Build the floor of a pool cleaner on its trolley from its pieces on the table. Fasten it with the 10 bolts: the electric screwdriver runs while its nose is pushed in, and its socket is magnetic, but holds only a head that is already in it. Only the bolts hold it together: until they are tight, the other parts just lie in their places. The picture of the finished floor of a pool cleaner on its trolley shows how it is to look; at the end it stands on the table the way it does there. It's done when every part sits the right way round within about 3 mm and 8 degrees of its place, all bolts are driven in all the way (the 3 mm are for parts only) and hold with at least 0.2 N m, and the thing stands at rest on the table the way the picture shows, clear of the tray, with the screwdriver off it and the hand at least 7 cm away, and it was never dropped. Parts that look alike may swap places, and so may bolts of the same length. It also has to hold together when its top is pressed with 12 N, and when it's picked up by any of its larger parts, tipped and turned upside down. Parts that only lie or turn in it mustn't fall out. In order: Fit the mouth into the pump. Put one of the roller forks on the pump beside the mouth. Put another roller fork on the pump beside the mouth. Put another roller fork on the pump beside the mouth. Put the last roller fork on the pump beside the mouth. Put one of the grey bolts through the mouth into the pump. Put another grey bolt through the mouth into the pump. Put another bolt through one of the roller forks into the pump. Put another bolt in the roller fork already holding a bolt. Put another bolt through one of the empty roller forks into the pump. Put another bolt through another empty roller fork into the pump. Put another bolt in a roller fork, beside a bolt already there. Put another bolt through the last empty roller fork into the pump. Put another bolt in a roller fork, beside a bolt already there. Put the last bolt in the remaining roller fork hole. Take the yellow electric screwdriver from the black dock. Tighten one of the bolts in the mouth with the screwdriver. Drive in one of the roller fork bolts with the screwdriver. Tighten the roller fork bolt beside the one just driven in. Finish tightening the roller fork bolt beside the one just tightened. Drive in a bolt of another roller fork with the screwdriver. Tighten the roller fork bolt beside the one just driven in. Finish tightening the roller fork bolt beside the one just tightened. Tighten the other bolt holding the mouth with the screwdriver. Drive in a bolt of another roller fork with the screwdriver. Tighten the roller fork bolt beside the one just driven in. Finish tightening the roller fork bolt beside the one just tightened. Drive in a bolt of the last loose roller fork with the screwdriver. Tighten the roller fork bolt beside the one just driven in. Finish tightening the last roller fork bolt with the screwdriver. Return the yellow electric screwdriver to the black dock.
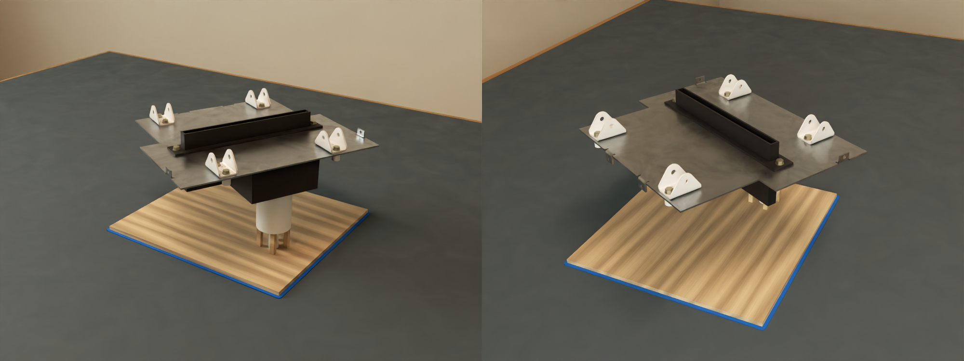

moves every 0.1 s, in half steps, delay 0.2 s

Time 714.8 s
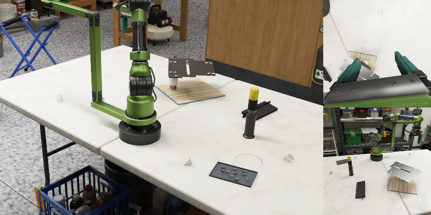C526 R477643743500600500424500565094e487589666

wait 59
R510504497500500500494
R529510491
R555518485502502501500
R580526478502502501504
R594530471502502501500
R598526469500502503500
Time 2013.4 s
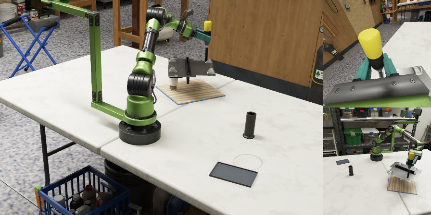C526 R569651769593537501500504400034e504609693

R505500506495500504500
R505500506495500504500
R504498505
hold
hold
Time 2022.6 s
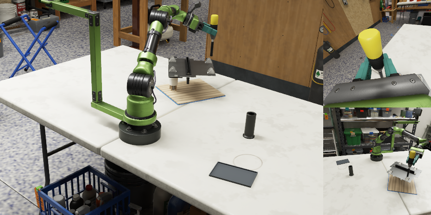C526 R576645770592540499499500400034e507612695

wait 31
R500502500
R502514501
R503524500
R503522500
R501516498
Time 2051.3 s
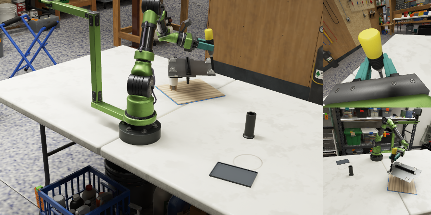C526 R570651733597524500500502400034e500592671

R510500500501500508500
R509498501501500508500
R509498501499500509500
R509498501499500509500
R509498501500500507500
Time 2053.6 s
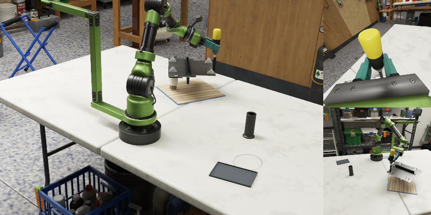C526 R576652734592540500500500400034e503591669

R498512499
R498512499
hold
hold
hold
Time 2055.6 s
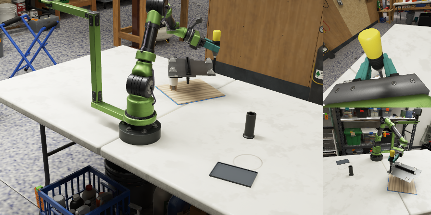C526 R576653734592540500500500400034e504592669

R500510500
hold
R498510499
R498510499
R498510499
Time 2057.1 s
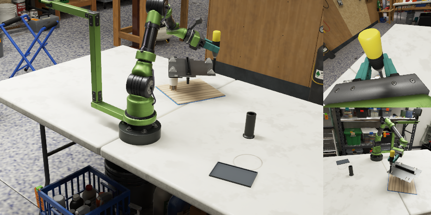C526 R576654734592539500500500400034e504592669

hold
hold
hold
hold
hold
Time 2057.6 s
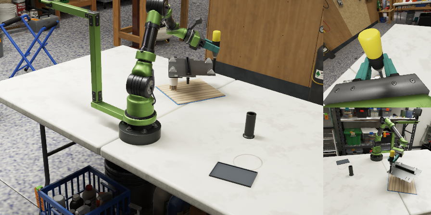C526 R576654734592539500500500400034e504592669

hold
R498496499
R498476499
R496450499
R493422500
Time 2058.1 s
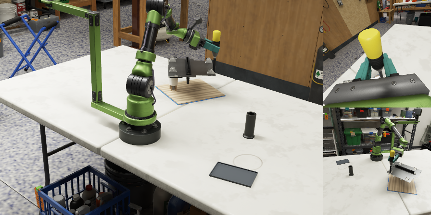C526 R576653734592539500500500400034e504592668

R490420500
R489430502
R486460502
R484494501
R483530500
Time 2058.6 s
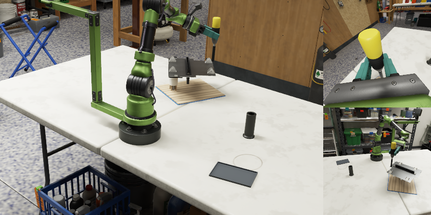C526 R573635734591541499500500400034e501589662

R484552501
R489548502
R494530501
R498514499
hold
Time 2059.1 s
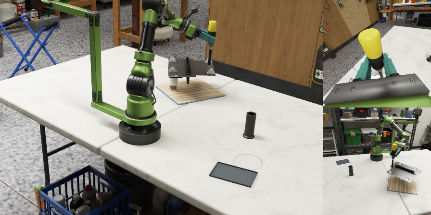C526 R570645734592540499500500400034e501590665

R500498500
hold
hold
hold
hold
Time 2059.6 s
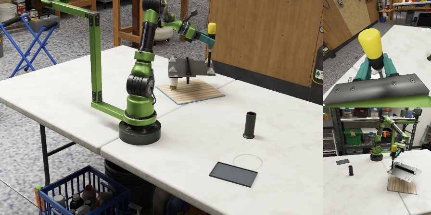C526 R570645734591540499500500400034e501590665

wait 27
R502506501
R504518501
R503524500
R500520500
R500516500
R500512500
R500508500
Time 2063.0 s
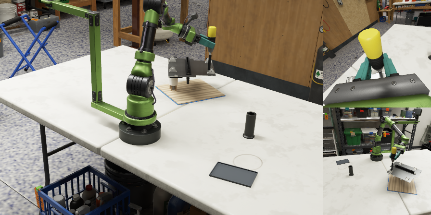C526 R570650734592540499500500400034e502591667

R498506499
R498506499
R498510499
R500514500
R500514500
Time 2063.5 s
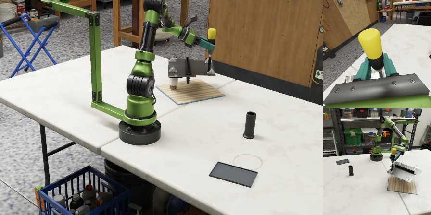C526 R570652734592540500500500400034e502591668

R498514499
hold
hold
hold
hold
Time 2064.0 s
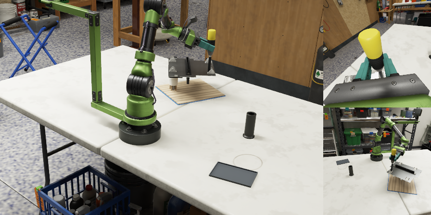C526 R570652734592540499500499400034e502591668

hold
hold
hold
hold
hold
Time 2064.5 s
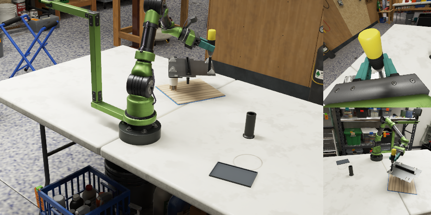C526 R570652734592539499500499400034e502591668

R502514501
R501514498
R501512498
hold
R500512500
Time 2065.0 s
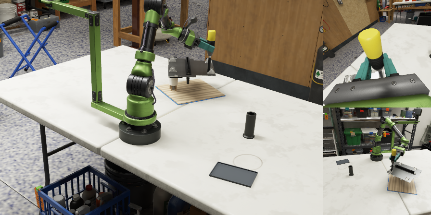C526 R570653734592540500500500400034e502591668

R500512500
R500514500
R501514498
hold
hold
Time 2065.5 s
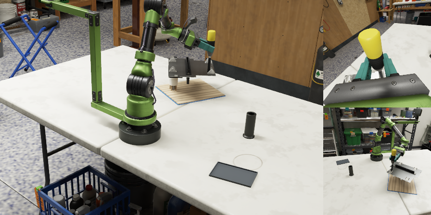C526 R570654734592540499500499400034e502591669

hold
hold
hold
hold
hold
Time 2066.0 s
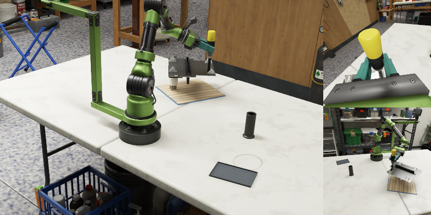C526 R570654734592540500501500400034e502591668

hold
hold
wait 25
R500500500
R500480500
R501454498
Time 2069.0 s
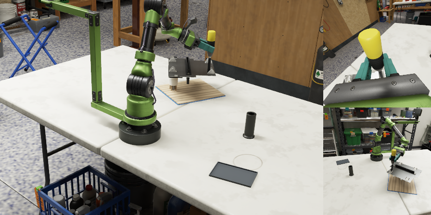C526 R570653734592540500500500400034e502591669

R503430495500502500500
R510420480500508500500
R516416457500514500500
R520418441500518500500
R522422432500522497500
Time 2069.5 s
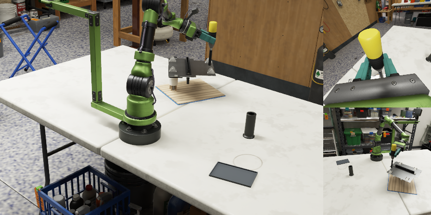C526 R571639731591541496496499400034e500588661

R524432426500522497500
R527446418500522500500
R530464411500522500500
R531478404500522500500
R533490398500524500500
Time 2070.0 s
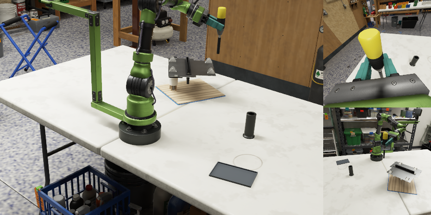C526 R578621711589540478477500403034e497585651

R534496394500524500500
R534500394498522499500
R534498397498522499500
R533500398500522500500
R533502398500522500500
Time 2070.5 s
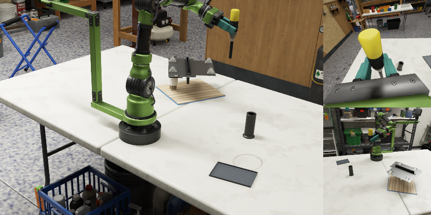C526 R589619681582540458455499411034e496584643

R532512400500522500500
R527524407500522500500
R525540417498522499500
R522554425498522499500
R520568434500522500500
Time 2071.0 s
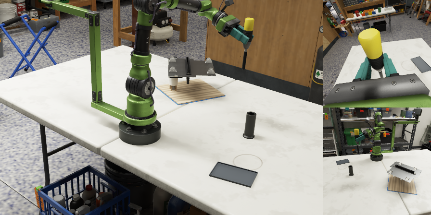C526 R597623658573540444439499421034e497584642

R519580440500522500500
R514584449500520500500
R511576461500514500500
R507566473500508500500
R504556488500504500500
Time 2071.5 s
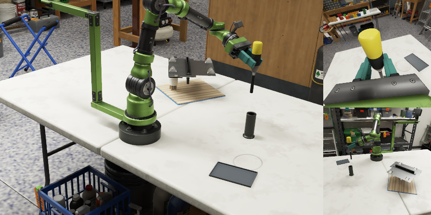C526 R603645640560540431424499434034e506586649

R500542497
R500528500
R502514501
hold
R499508502
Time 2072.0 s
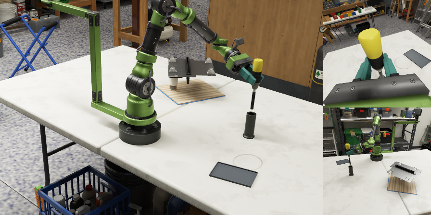C526 R603656638558540429423499436034e511588653

R499524502
R500544500
R500558500
R500564500
R497564500
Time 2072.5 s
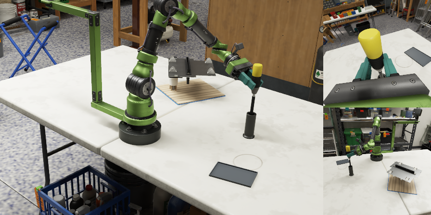C526 R603663638559540430423499436034e515590657

R498560499
R500552500
R500538500
R499524502
R500516500
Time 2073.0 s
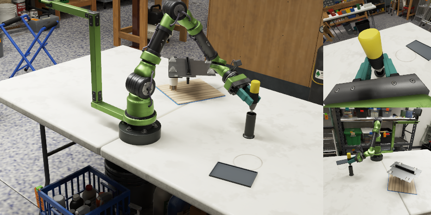C526 R603679638558540430423499436034e523596663

R500514500
R500510500
hold
hold
hold
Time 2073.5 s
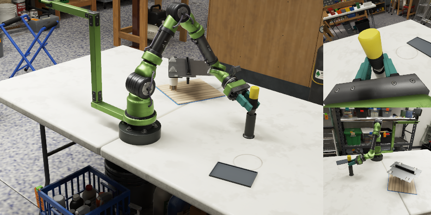C526 R603683638558540430423499436034e525597665

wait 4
R500500500e506500495
R500504500500500500529
R500506500
hold
hold
hold
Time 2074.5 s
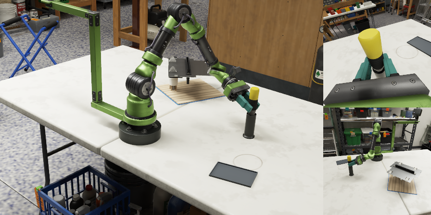C526 R603684638558540430423499436036e526598664

hold
hold
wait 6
R491500513
R477500528
R470490538
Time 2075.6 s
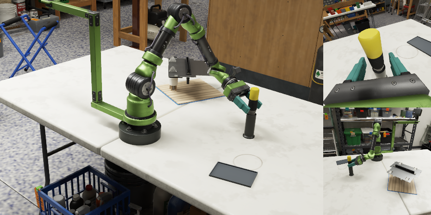C526 R602684639558540430423499436063e525597665

R467478540
R473456535
R479434526
R484422523
R485420521
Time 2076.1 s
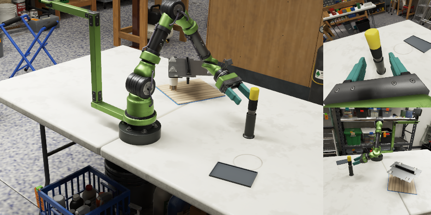C526 R595674649559540430423499436063e517593663

R487430518
R488444513
R493464507
R498482503
hold
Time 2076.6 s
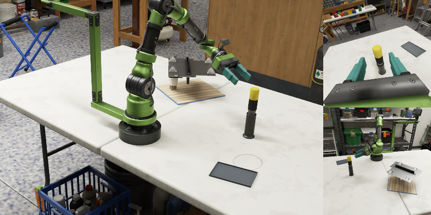C526 R591658653559540430423499436063e508588656

hold
R500500500
hold
hold
hold
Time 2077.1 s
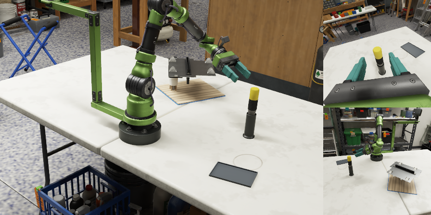C526 R591657653559540430423499436063e508588656

hold
hold
hold
hold
hold
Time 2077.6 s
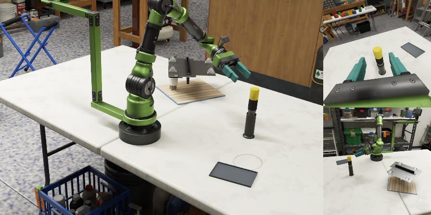C526 R591657653559540430423499436063e508588656

done
